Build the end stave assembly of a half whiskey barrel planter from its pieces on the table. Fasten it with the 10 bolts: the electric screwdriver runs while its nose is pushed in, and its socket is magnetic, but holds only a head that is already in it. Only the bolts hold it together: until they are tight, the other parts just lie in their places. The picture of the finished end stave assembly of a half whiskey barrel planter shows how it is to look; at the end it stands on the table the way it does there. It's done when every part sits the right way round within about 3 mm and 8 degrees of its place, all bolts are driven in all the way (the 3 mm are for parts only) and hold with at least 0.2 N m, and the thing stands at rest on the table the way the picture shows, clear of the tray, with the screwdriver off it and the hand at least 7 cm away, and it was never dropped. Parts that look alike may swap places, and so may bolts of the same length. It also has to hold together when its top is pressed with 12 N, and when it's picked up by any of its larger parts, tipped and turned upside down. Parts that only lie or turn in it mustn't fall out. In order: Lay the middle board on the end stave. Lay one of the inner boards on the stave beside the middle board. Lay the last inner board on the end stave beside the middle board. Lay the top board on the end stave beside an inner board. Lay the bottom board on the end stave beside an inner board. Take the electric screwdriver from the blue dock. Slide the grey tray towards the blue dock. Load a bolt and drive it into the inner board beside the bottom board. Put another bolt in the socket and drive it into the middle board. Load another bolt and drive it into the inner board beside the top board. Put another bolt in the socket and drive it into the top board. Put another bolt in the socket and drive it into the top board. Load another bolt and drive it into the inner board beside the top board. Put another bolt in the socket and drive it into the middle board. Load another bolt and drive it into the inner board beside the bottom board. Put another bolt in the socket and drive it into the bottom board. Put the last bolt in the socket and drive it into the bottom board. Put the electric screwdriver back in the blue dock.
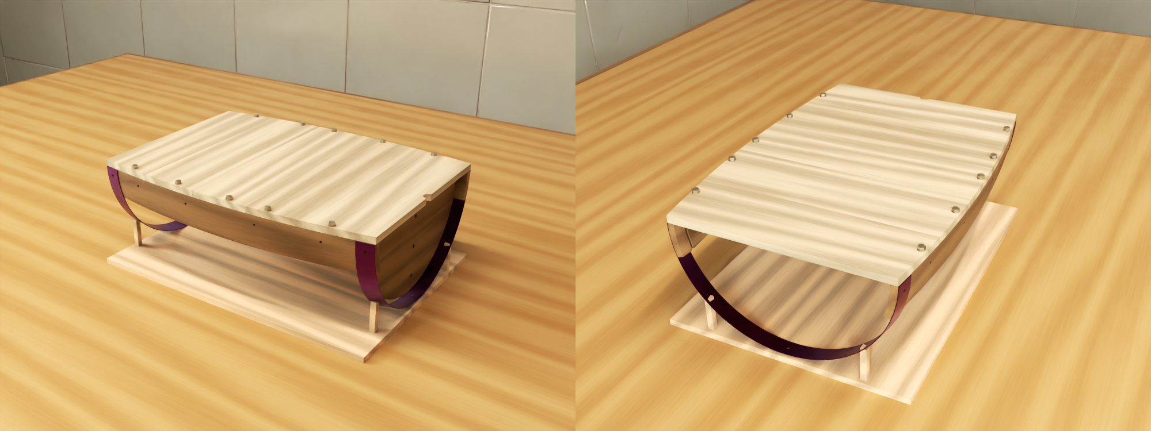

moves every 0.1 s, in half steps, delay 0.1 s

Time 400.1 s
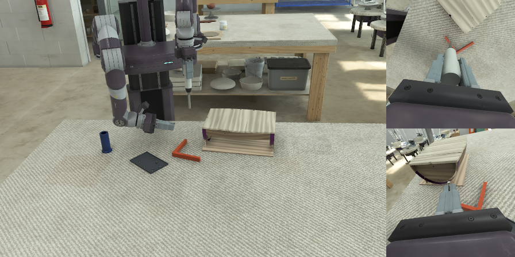C527 R473677604596527505506500400002e420594589 L489622610501600501536500407034e491510652

L442522481499496502500
L458524488499496502500
L474520494
L487514499
L496508499
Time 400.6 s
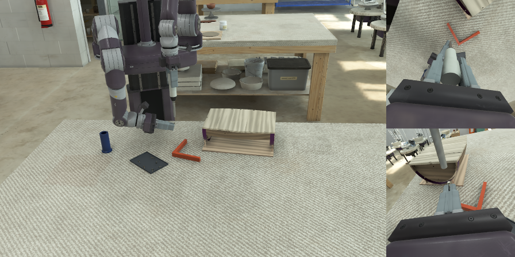C527 R473677604596527505506500400002e420594589 L474629605500600501539500408034e484514643

hold
hold
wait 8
L499498502
L499506502500504500500
L499518504500512500500
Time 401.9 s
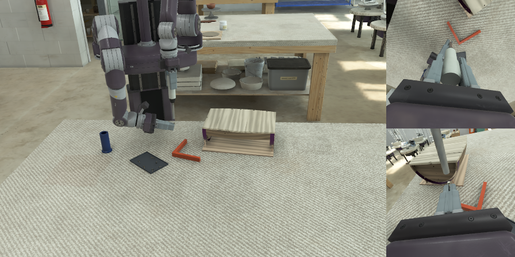C527 R473677604596527505506500400002e420594589 L474631604500600500539500408034e483515642

L501518504500510500500
L500512502
L500506500
L499504502
L499502502500498500500
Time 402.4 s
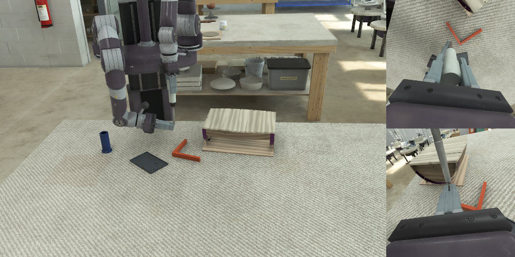C527 R473677604596527505506500400002e420594589 L474635604500600500534500406034e483517639

L497500503500494500500
L499498502500492500500
L500498500500492500500
L502498500
L504498501498496500500
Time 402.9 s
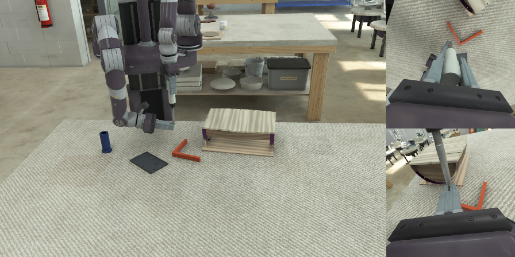C527 R473677604596527505506500400002e420594589 L473636604500600501539501408034e482518638

L503498505498496500500
L500500508
L498500507500498500500
L497500503502496500500
hold
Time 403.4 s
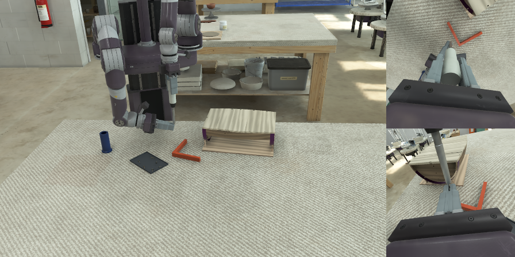C527 R473677605596527506506500400002e420594589 L474636605500600500542500409034e482518638

R500498500 L498498499
L500496500
L502496501499504502500
L502496501498506500500
L499496502500506500500
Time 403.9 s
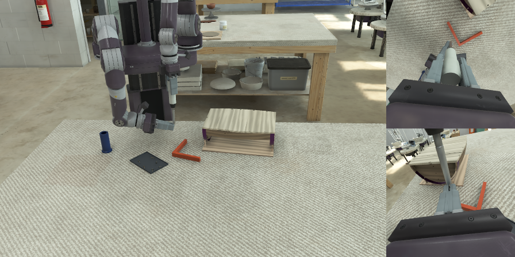C527 R473677604596527505506500400002e420594589 L474636604500600500541500409034e482518638

L499498502
hold
hold
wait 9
R500498502500500500506
hold
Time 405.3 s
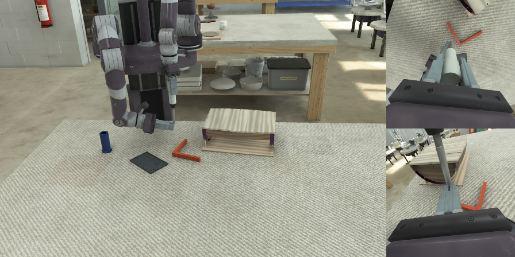C527 R473677604596527505506500400002e420594589 L474636604500600500539500408034e482518638

hold
hold
R494500501498500500506 L501494504
R484500502496500501500 L501488504
R475498500487502507500 L507482504500502500500
